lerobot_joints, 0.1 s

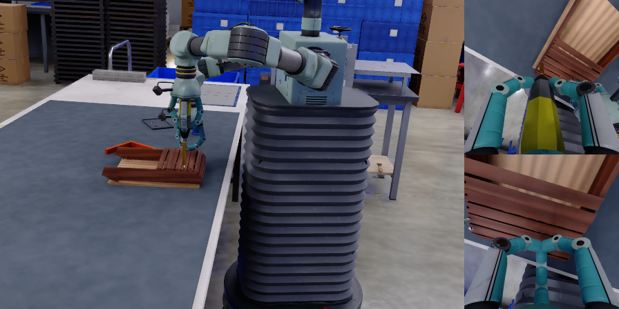R joints 76 3 -85 95 -139 109 -13, 429 99 73, 1 11 -99, -36 -93 -10, 0, tips 0 -6 132, 5 3 132, -6 3 131. L joints 114 46 -111 115 -106 97 -1, 443 232 198, -1 1 -100, 81 -59 -1, 27, tips 0 21 145, 19 -11 145, -18 -11 146. Torso joints 310. Base. Camera 476 1782 652, -11 -94 -33, -99 10 5
{"right_j1.pos": 76.3, "right_j2.pos": 2.9, "right_j3.pos": -84.7, "right_j4.pos": 95.1, "right_j5.pos": -139.0, "right_j6.pos": 108.8, "right_j7.pos": -13.0, "right_grip.pos": 0, "right_thumb_x.pos": 0.0, "right_thumb_y.pos": -6.2, "right_thumb_z.pos": 131.7, "right_index_x.pos": 5.4, "right_index_y.pos": 3.1, "right_index_z.pos": 131.6, "right_middle_x.pos": -6.1, "right_middle_y.pos": 3.3, "right_middle_z.pos": 131.3, "left_j1.pos": 114.4, "left_j2.pos": 46.4, "left_j3.pos": -111.4, "left_j4.pos": 114.9, "left_j5.pos": -105.9, "left_j6.pos": 96.7, "left_j7.pos": -1.4, "left_grip.pos": 19, "left_thumb_x.pos": 0.0, "left_thumb_y.pos": 21.4, "left_thumb_z.pos": 145.1, "left_index_x.pos": 18.9, "left_index_y.pos": -11.0, "left_index_z.pos": 145.2, "left_middle_x.pos": -18.1, "left_middle_y.pos": -10.5, "left_middle_z.pos": 145.5, "t1.pos": 309.5, "forward.pos": 0.0, "left.pos": 0.0, "turn_left.pos": 0.0}

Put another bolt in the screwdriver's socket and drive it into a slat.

{"right_j1.pos": 76.3, "right_j2.pos": 2.9, "right_j3.pos": -84.7, "right_j4.pos": 95.1, "right_j5.pos": -139.0, "right_j6.pos": 108.8, "right_j7.pos": -13.0, "right_grip.pos": 0, "right_thumb_x.pos": 0.0, "right_thumb_y.pos": 0.5, "right_thumb_z.pos": 126.7, "right_index_x.pos": -3.8, "right_index_y.pos": -2.1, "right_index_z.pos": 124.1, "right_middle_x.pos": 3.4, "right_middle_y.pos": -1.7, "right_middle_z.pos": 124.3, "left_j1.pos": 114.2, "left_j2.pos": 46.4, "left_j3.pos": -111.4, "left_j4.pos": 114.7, "left_j5.pos": -106.1, "left_j6.pos": 96.5, "left_j7.pos": -1.4, "left_grip.pos": 9, "left_thumb_x.pos": 0.0, "left_thumb_y.pos": -5.8, "left_thumb_z.pos": 129.8, "left_index_x.pos": -13.4, "left_index_y.pos": 10.6, "left_index_z.pos": 120.2, "left_middle_x.pos": 13.9, "left_middle_y.pos": 10.4, "left_middle_z.pos": 119.6, "t1.pos": 309.6, "forward.pos": 0.0, "left.pos": 0.0, "turn_left.pos": 0.0}
